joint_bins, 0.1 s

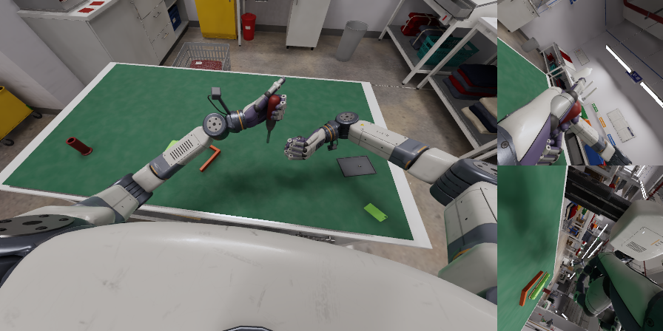R joints 63 40 -86 75 -26 79 -9, 491 -61 168, 15 96 -25, -99 15 -2, 0, tips 18 40 106, 19 53 108, 7 45 63, -10 43 56, -22 42 51. L joints 28 29 -42 108 109 -20 36, 497 -53 340, -25 -95 21, -97 26 1, 0, tips 64 -97 78, 21 -36 83, 5 -30 73, -11 -29 68, -29 -45 77. Torso joints 723. Base. Head 9 60. Camera 116 10 658, 49 8 -87, 15 -99 0

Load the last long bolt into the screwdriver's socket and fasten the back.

127 125 129 125 129 131 126 0 128 128 128 128 128 128 128 128 128 128 128 128 128 128 128 127 127 128 128 130 125 125 0 128 128 128 128 128 128 128 128 128 128 128 128 128 128 128 128 128 128 128 128 128
